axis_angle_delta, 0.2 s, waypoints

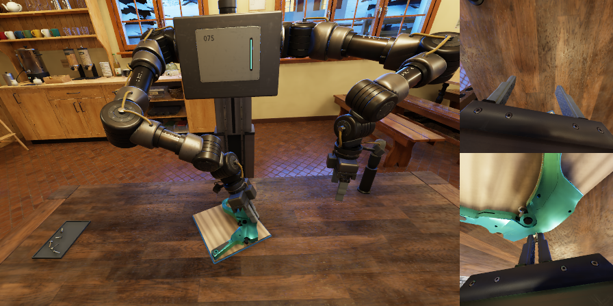R 421 72 49, 16 43 -89, -97 24 -5, 8. L 389 334 142, 0 -1 -100, 97 -25 0, 80. Base. Camera 913 33 572, -87 -5 -49, -4 100 -5

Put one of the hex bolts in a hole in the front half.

right position: -0.1 -0.2 -0.1; rotation: 0.97 -0.23 0.00 9.2; gripper: 0.0
left position: 0.0 0.1 0.0; rotation: -0.24 -0.92 -0.31 0.1
